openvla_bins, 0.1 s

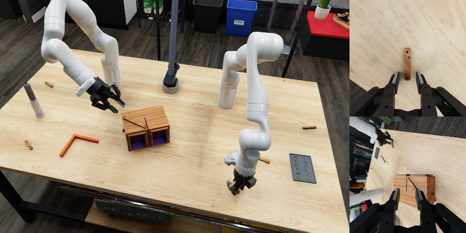R -239 -45 1146, 65 63 42, -75 60 27, 34. L 263 296 1150, -1 71 71, 82 -40 41, 36. Camera 1046, 1 -71 -70

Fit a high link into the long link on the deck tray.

128 128 128 128 128 128 102 128 128 128 128 128 128 0
